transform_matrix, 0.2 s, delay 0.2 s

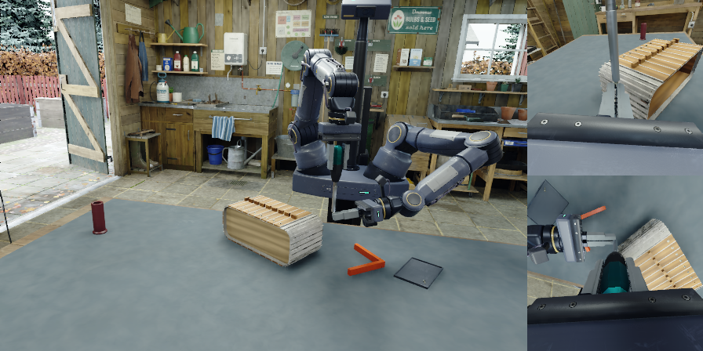R 555 -52 309, 3 2 -100, 39 -92 0, 31. L 555 -39 152, 27 -95 -19, -96 -23 -18, 2. Base. Camera 1608 -47 567, -94 -20 -28, -21 98 3
right matrix: 0.921 0.388 0.028 0.555 0.387 -0.922 0.017 -0.052 0.033 -0.005 -0.999 0.309; gripper: 0.031
left matrix: -0.122 -0.956 0.266 0.555 -0.226 -0.234 -0.946 -0.039 0.966 -0.176 -0.188 0.152; gripper: 0.002
base: 0.000 0.000 0.000

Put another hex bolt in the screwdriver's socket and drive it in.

right matrix: 0.589 0.808 0.014 0.554 0.808 -0.589 0.028 -0.052 0.031 -0.005 -0.999 0.308; gripper: 0.000
left matrix: 0.034 -0.971 0.236 0.552 -0.181 -0.238 -0.954 -0.040 0.983 -0.010 -0.184 0.153; gripper: 0.000
